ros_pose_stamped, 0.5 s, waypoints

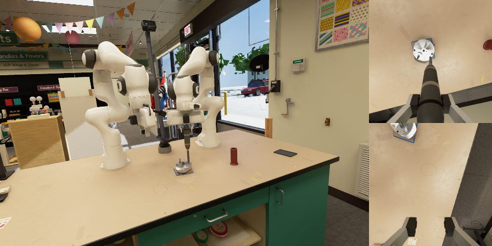R 521 -229 1050, 0 4 -100, 99 12 0, 42. L 414 13 1004, 1 0 -100, 34 94 0, 32. Camera 1318 -375 1227, -91 38 -18, 40 91 -7
right_pose: {position: {x: 0.5213, y: -0.2291, z: 1.0498}, orientation: {x: -0.663, y: -0.748, z: -0.013, w: 0.014}}
right_gripper: {position: 0.0416}
left_pose: {position: {x: 0.4138, y: 0.0127, z: 1.0042}, orientation: {x: 0.173, y: 0.985, z: -0.001, w: 0.003}}
left_gripper: {position: 0.0317}

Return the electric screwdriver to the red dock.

right_pose: {position: {x: 0.5212, y: -0.2292, z: 1.0499}, orientation: {x: -0.664, y: -0.747, z: -0.011, w: 0.011}}
left_pose: {position: {x: 0.4142, y: 0.0165, z: 1.0318}, orientation: {x: 0.166, y: 0.986, z: -0.001, w: 0.003}}
left_gripper: {position: 0.0214}
